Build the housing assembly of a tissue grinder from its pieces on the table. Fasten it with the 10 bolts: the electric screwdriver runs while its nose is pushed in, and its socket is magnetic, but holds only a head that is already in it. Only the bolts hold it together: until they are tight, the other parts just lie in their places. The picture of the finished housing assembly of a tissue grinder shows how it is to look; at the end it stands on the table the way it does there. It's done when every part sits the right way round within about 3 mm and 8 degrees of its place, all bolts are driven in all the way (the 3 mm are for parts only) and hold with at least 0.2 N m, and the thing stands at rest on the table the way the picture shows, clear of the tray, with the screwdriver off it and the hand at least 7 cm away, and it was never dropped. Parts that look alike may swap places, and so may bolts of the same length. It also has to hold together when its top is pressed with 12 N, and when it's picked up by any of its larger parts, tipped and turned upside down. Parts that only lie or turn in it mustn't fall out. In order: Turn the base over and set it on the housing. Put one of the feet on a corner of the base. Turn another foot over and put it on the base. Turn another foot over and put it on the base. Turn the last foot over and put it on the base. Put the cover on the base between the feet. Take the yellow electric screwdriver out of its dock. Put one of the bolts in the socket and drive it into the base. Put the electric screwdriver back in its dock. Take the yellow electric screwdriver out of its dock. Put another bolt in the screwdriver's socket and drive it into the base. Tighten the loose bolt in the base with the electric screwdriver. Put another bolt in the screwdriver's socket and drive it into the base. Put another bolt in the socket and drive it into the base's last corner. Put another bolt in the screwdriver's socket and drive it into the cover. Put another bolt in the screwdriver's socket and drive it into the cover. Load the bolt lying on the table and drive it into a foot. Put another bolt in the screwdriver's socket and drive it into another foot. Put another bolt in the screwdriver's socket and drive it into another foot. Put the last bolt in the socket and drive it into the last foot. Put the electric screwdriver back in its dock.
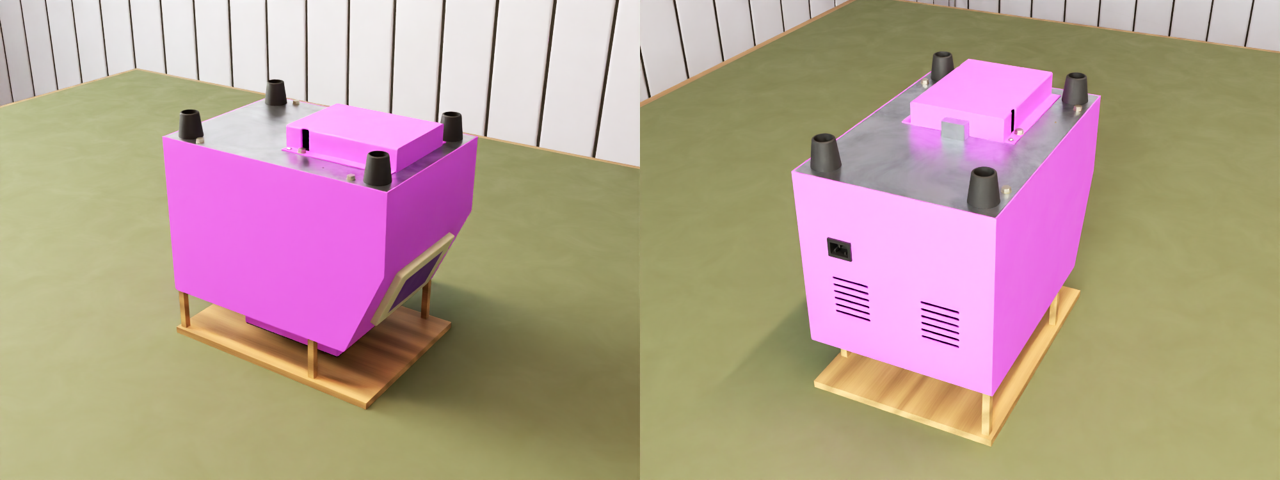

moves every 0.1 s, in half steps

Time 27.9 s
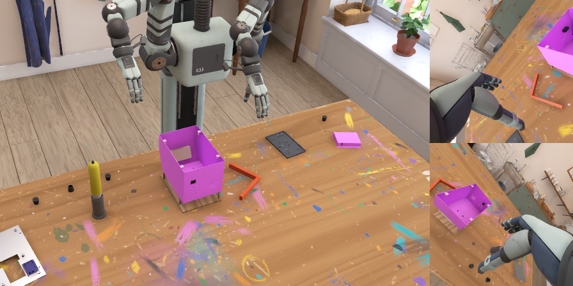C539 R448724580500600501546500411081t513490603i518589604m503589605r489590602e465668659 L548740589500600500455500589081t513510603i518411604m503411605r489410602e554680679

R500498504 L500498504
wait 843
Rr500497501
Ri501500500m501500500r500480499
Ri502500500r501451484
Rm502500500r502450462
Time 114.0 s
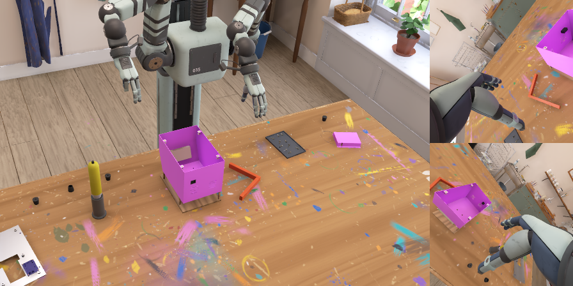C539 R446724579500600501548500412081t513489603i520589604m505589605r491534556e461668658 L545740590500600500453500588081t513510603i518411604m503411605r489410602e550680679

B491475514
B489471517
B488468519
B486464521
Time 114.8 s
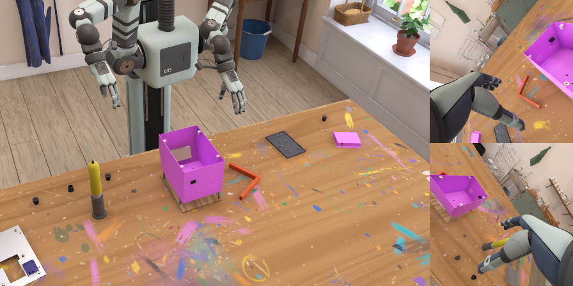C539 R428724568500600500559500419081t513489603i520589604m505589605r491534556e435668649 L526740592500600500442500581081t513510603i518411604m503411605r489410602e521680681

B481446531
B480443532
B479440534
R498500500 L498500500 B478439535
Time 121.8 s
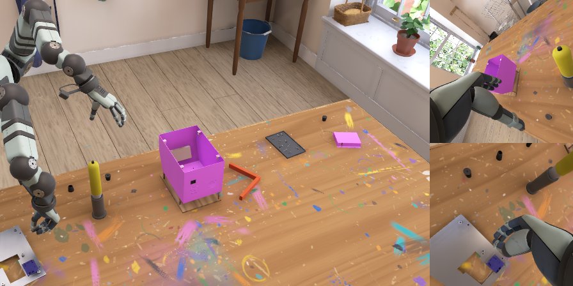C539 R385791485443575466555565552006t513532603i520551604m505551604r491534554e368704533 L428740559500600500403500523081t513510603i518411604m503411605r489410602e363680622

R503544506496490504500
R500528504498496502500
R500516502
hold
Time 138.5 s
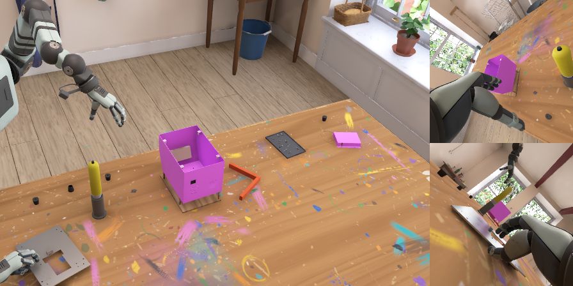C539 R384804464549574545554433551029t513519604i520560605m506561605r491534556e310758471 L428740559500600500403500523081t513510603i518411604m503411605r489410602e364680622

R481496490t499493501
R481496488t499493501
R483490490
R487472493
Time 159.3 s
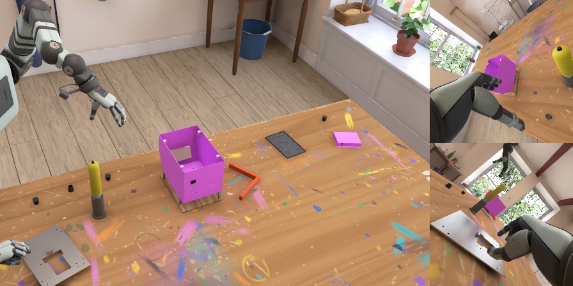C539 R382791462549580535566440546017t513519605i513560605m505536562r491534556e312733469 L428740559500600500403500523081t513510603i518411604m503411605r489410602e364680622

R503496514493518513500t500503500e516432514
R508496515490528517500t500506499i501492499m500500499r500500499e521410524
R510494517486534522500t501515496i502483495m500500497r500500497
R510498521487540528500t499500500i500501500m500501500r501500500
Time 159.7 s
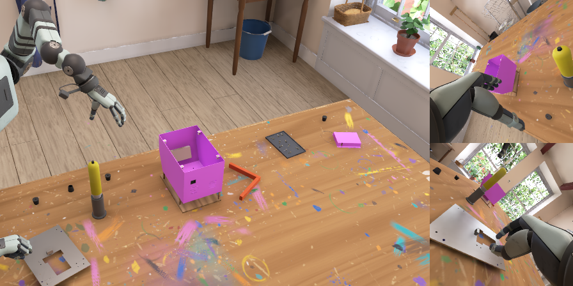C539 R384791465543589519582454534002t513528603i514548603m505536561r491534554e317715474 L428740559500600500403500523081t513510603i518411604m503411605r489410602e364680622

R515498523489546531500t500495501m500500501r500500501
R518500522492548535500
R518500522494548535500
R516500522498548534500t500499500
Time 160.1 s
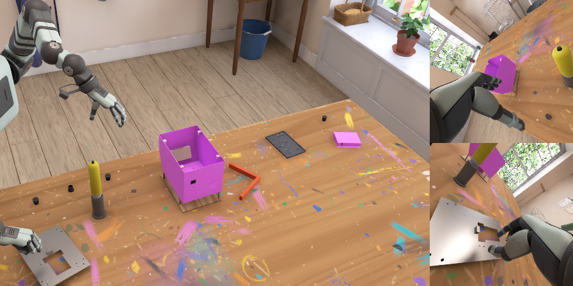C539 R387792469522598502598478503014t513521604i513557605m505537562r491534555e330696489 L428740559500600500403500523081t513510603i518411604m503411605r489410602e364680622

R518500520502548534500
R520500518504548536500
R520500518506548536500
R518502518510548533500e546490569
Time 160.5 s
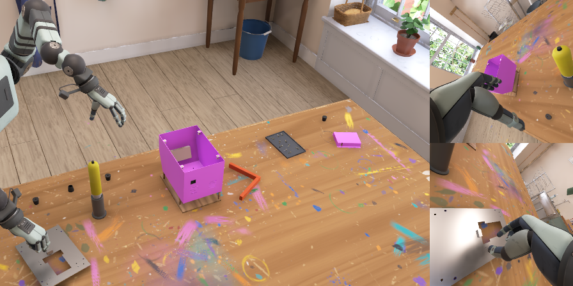C539 R391793472496600502594505468014t513521604i513558605m505537562r491534555e343688508 L428740559500600500403500523081t513510603i518411604m503411605r489410602e364680622

R518502518513550531500
R518500516517550530500e532508535
R516500514519548528500
R513502513517542524500
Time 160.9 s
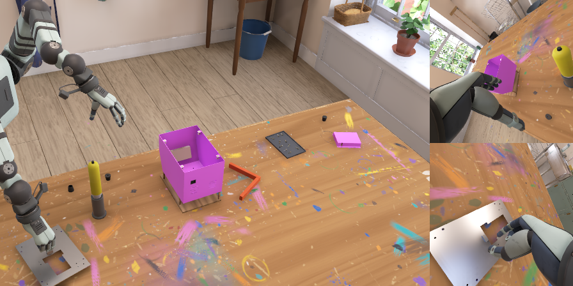C539 R394793476478595520573530439014t513521604i513558605m505537562r491534555e349689516 L428740559500600500403500523081t513510603i518411604m503411605r489410602e363680622

R511502513514534521500
R507500509511524513500
R505500506507514507500
R500500504502508504500
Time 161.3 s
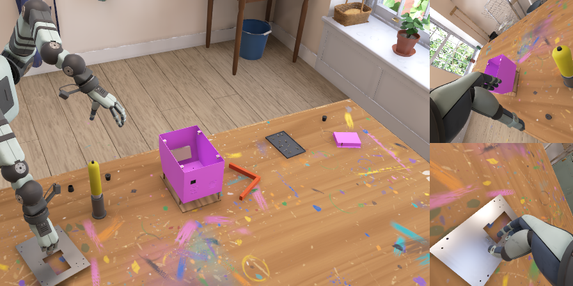C539 R396794477473591531560541431014t513521604i513558605m505537562r491534555e352691516 L428740559500600500403500523081t513510603i518411604m503411605r489410602e363680622

hold
hold
hold
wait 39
R498502502
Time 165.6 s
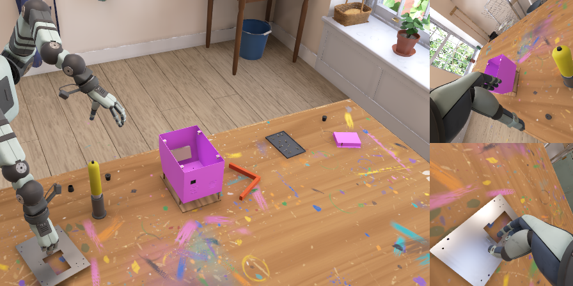C539 R396794478473591531559541430014t513521604i513558605m505537562r491534555e353691516 L428740559500600500403500523081t513510603i518411604m503411605r489410602e363680622

R498508500
R498518500500498500500
R498524500
R498528500
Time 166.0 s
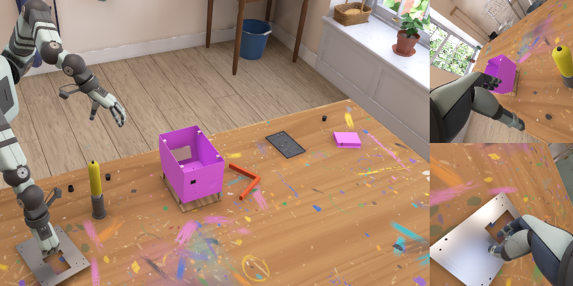C539 R395798477473591531560541431014t513521604i513558605m505537562r491534555e354694515 L428740559500600500403500523081t513510603i518411604m503411605r489410602e363680622

R498528500
R498526502
R498520502
R498514502
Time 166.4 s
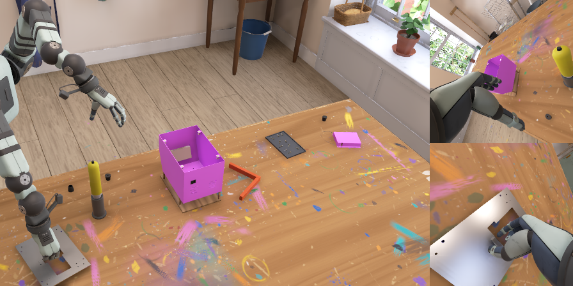C539 R395804477473591531560541431014t513521604i513558605m505537562r491534555e356697513 L428740559500600500403500523081t513510603i518411604m503411605r489410602e363680622

R498508502
R498504502
Rt500502500i500499500
R498500502t500505500i500496500
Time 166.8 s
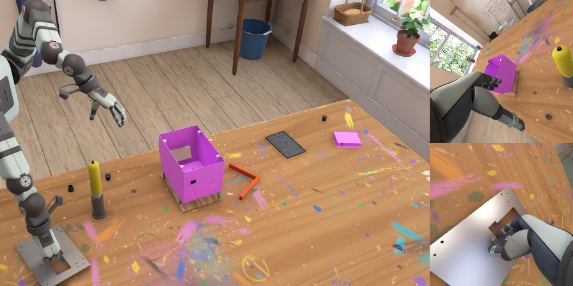C539 R395805477473591531560541431012t513522604i513557605m505537562r491534555e357698513 L428740559500600500403500523081t513510603i518411604m503411605r489410602e363680622

R498502502502500502500
R496502504507500505500t500504500i500496500
R495502507511500509500t500504500i500496500
R496502504513500511500t500504500i500496500
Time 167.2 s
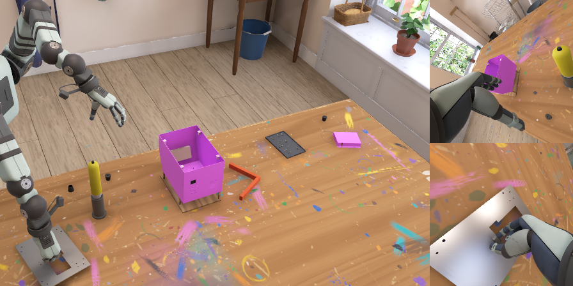C539 R395805477469588536558547433005t513527604i513553605m505536562r491534555e357699512 L428740559500600500403500523081t513510603i518411604m503411605r489410602e363680622

R494504505516500514500t500504500i500501500
R495506507520500518500t500504500
R495508507522500520500t501512495i502486495m500500499r500500499
R493508509522500520500t503525488i505472488m500500497r500500497
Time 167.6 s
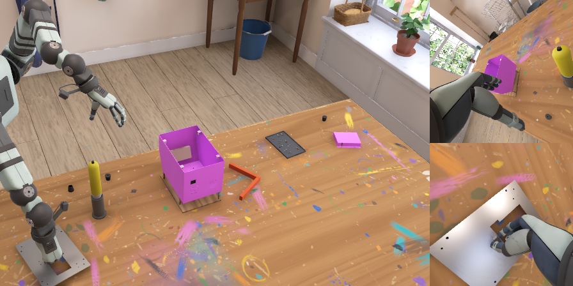C539 R395806478459578547551563441000t513532604i513550604m505537562r491534555e358704507 L428740559500600500403500523081t513510603i518411604m503411605r489410602e363680622

R493506509522500520500t505533480i508465479
R495502507520500518500t504530482i507469480m500500497r500500498
R496500504518500514500t504527484i507470481m500500497r500500498
R498500502515500512500t503525486r500500498
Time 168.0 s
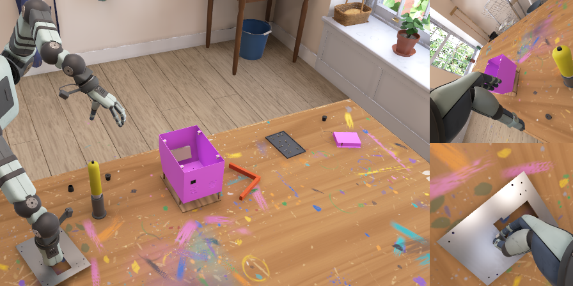C539 R394806479451566557543575450000t514537601i514547603m505537558r491534552e358712501 L428740559500600500403500523081t513510603i518411604m503411605r489410602e363680622

R496498502511500509500m500500497r500500498
R496498502507500505500r500501498
Rt504525485m500500498r500501498
Rm500500498
Rr500501499
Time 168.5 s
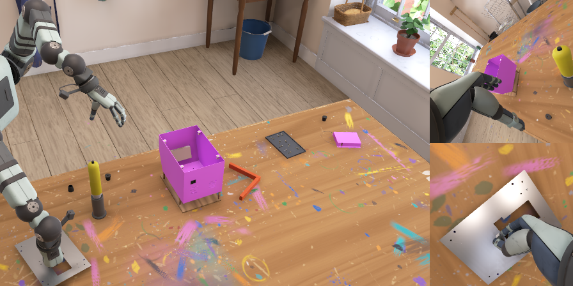C539 R394806479447561560540579454000t514537601i514546603m505537554r491535548e358715499 L428740559500600500403500523081t513510603i518411604m503411605r489410602e363680622

Ri506471482m500501498
Rr500501499
Rt503524486r500501499
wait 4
R498496502
R498492502
R498486504i506471481
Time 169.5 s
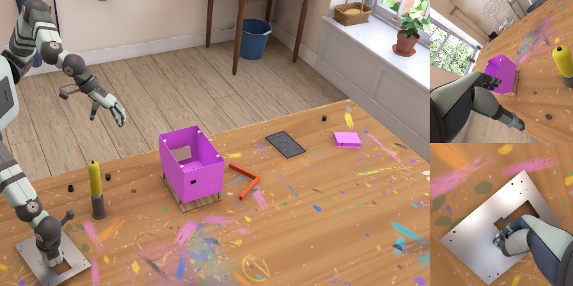C539 R393806479447561560540580454000t514537601i514547603m505538553r491536547e358715499 L428740559500600500403500523081t513510603i518411604m503411605r489410602e363680622

R498480504
R498468502
R498462502i506471482
R500458502
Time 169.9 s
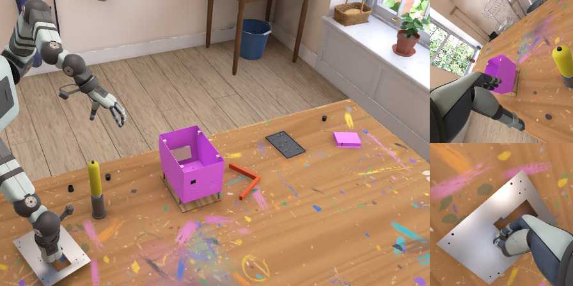C539 R393800479447560560539580455000t513537601i514547603m505538553r491536547e357711500 L428740559500600500403500523081t513510603i518411604m503411605r489410602e363680622

R500462502
R500468500
R498480502
R498488502
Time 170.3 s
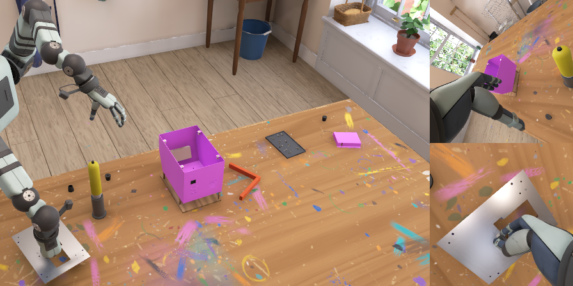C539 R394795479447560560539580455000t513537601i514547603m505538553r491536547e356708501 L428740559500600500403500523081t513510603i518411604m503411605r489410602e363680622

hold
hold
hold
Rt504523487
hold
hold
hold
hold
Ri506471481
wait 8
Rt505523487
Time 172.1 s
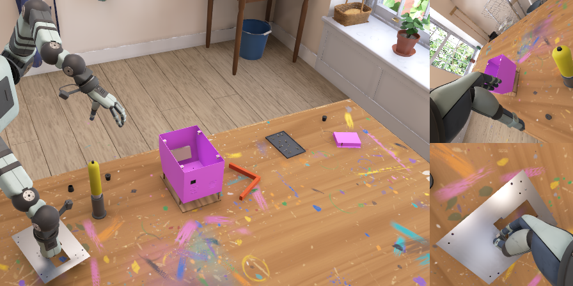C539 R393795479447560560539580455000t513537601i514547603m505538553r491536547e356708501 L428740559500600500403500523081t513510603i518411604m503411605r489410602e363680622

hold
hold
hold
hold
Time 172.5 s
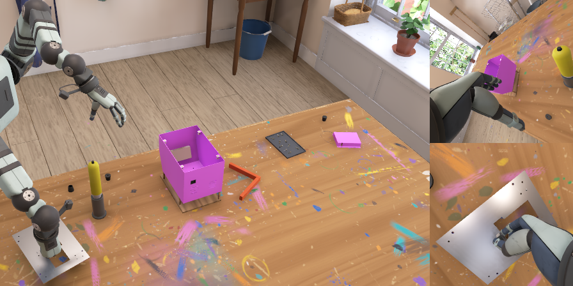C539 R393795479447560560539580455000t514537601i514547603m505538553r491536547e356708501 L428740559500600500403500523081t513510603i518411604m503411605r489410602e363680622

hold
hold
hold
Ri506470481
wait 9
Rt504522488
hold
hold
hold
hold
hold
hold
hold
hold
Ri507470480
hold
hold
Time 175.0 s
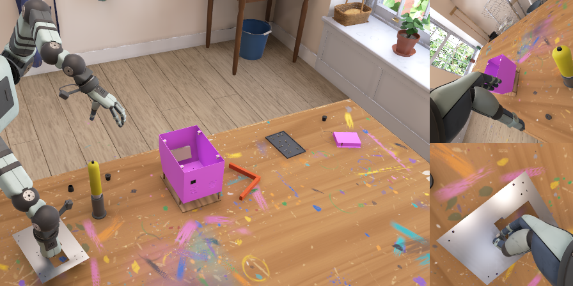C539 R393795479447560560539580455000t514537601i514547603m505538553r491536547e356708501 L428740559500600500403500523081t513510603i518411604m503411605r489410602e363680622

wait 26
Rt504521489
hold
hold
hold
hold
hold
Ri507470479
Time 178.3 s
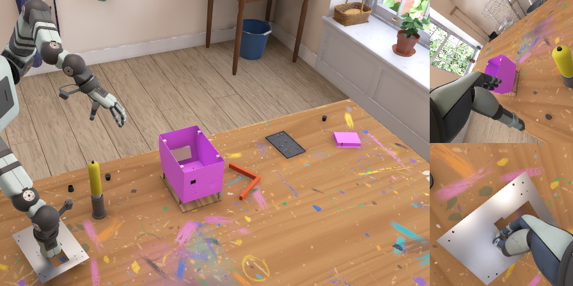C539 R393795479447560560539580455000t514537601i514546603m505538553r491536547e356708501 L428740559500600500403500523081t513510603i518411604m503411605r489410602e363680622

hold
hold
hold
hold
hold
hold
hold
hold
hold
hold
hold
Ri507470479
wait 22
Ri507469479
hold
hold
hold
hold
hold
hold
hold
hold
hold
hold
hold
hold
hold
hold
hold
Ri507469478
hold
hold
hold
hold
hold
Rt503520490
hold
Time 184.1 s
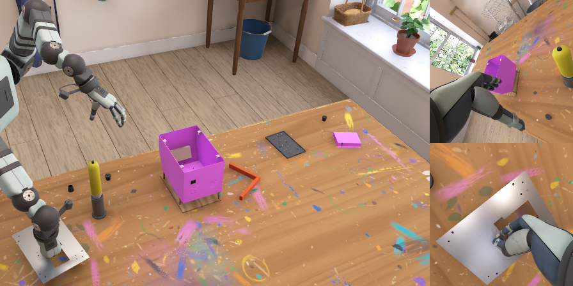C539 R393795479447560560539580455000t514537601i514546603m505538553r491536547e356708501 L428740559500600500403500523081t513510603i518411604m503411605r489410602e363680622

hold
hold
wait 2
R498490502 L499498506
R498484502 L499498510498500500500
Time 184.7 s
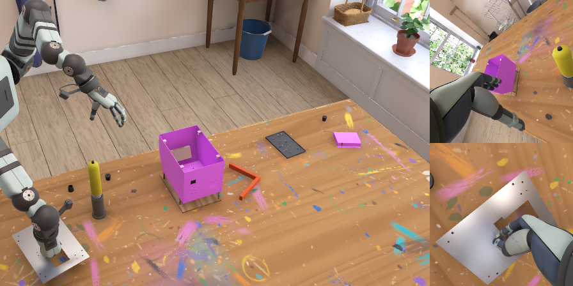C539 R393794479447560560539580455000t514537601i514546603m505538553r491536547e356708501 L428740559500600500403500523081t513510603i518411604m503411605r489410602e363680622

R500476500498496498500 L502498516496500500500
R502470498498490498500 L503498526494502501500
R504466496498482498500 L504498534492502501500
R505470493500474500500 L506498540490502503500
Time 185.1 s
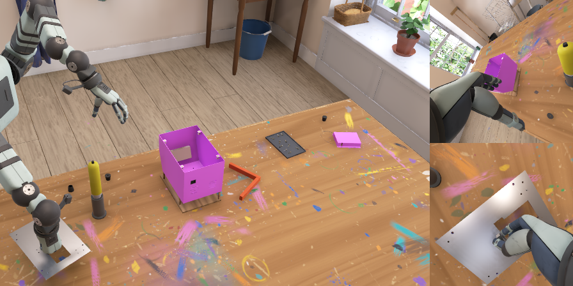C539 R394790478443561556543579457000t514537601i514546603m505538553r491536547e356706502 L429740563499600496403500524081t513510603i518411604m503411605r489410602e365679628

R507474489500468500500 L509498543490502503500
R507480487498464500500 L511498545490502503500
R507482487498462498500 L509498543490502503500
R507484489500462498500 L507498544488504501500
